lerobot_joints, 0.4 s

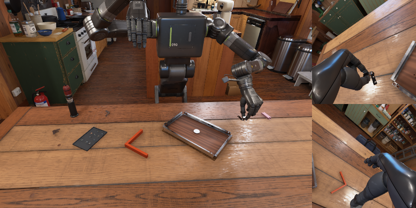R joints 100 48 -56 105 -105 107 -130, 463 -229 480, 0 0 -100, 100 0 0, 96, tips 15 -12 123, 21 106 124, 4 106 125, -13 107 122, -28 104 102. L joints 51 44 -55 105 28 -83 65, 533 243 143, 4 1 -100, -96 -29 -4, 0, tips 15 -36 124, 16 -55 126, 6 -45 65, -10 -43 57, -22 -41 52. Torso joints 321. Base. Camera 1195 -221 658, -84 5 -54, 6 100 0
{"right_j1.pos": 100.4, "right_j2.pos": 47.8, "right_j3.pos": -56.0, "right_j4.pos": 105.5, "right_j5.pos": -104.9, "right_j6.pos": 106.6, "right_j7.pos": -130.1, "right_grip.pos": 100, "right_thumb_x.pos": 15.0, "right_thumb_y.pos": -12.0, "right_thumb_z.pos": 123.1, "right_index_x.pos": 21.1, "right_index_y.pos": 105.6, "right_index_z.pos": 124.2, "right_middle_x.pos": 4.0, "right_middle_y.pos": 106.2, "right_middle_z.pos": 125.3, "right_ring_x.pos": -12.5, "right_ring_y.pos": 106.7, "right_ring_z.pos": 121.6, "right_little_x.pos": -28.2, "right_little_y.pos": 104.4, "right_little_z.pos": 102.2, "left_j1.pos": 50.6, "left_j2.pos": 44.2, "left_j3.pos": -55.2, "left_j4.pos": 104.7, "left_j5.pos": 27.9, "left_j6.pos": -83.4, "left_j7.pos": 65.0, "left_grip.pos": 0, "left_thumb_x.pos": 14.8, "left_thumb_y.pos": -36.2, "left_thumb_z.pos": 124.1, "left_index_x.pos": 16.2, "left_index_y.pos": -54.5, "left_index_z.pos": 125.8, "left_middle_x.pos": 6.4, "left_middle_y.pos": -44.8, "left_middle_z.pos": 64.6, "left_ring_x.pos": -9.7, "left_ring_y.pos": -42.7, "left_ring_z.pos": 57.1, "left_little_x.pos": -21.8, "left_little_y.pos": -41.3, "left_little_z.pos": 52.1, "t1.pos": 321.2, "forward.pos": 0.0, "left.pos": 0.0, "turn_left.pos": 0.0}

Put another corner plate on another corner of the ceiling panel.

{"right_j1.pos": 100.5, "right_j2.pos": 47.8, "right_j3.pos": -55.9, "right_j4.pos": 105.5, "right_j5.pos": -104.8, "right_j6.pos": 106.6, "right_j7.pos": -130.1, "right_grip.pos": 100, "right_thumb_x.pos": 14.9, "right_thumb_y.pos": -11.9, "right_thumb_z.pos": 123.1, "right_index_x.pos": 21.1, "right_index_y.pos": 105.6, "right_index_z.pos": 124.2, "right_middle_x.pos": 3.9, "right_middle_y.pos": 106.2, "right_middle_z.pos": 125.3, "right_ring_x.pos": -12.6, "right_ring_y.pos": 106.7, "right_ring_z.pos": 121.6, "right_little_x.pos": -28.2, "right_little_y.pos": 104.3, "right_little_z.pos": 102.2, "left_j1.pos": 55.5, "left_j2.pos": 23.4, "left_j3.pos": -60.4, "left_j4.pos": 85.3, "left_j5.pos": 14.5, "left_j6.pos": -92.2, "left_j7.pos": 78.5, "left_grip.pos": 0, "left_thumb_x.pos": 15.8, "left_thumb_y.pos": -43.2, "left_thumb_z.pos": 121.7, "left_index_x.pos": 17.0, "left_index_y.pos": -47.5, "left_index_z.pos": 122.6, "left_middle_x.pos": 6.4, "left_middle_y.pos": -44.8, "left_middle_z.pos": 64.4, "left_ring_x.pos": -9.8, "left_ring_y.pos": -42.9, "left_ring_z.pos": 56.9, "left_little_x.pos": -21.2, "left_little_y.pos": -40.5, "left_little_z.pos": 52.7, "t1.pos": 320.7, "forward.pos": -0.1, "left.pos": -0.1, "turn_left.pos": 0.0}
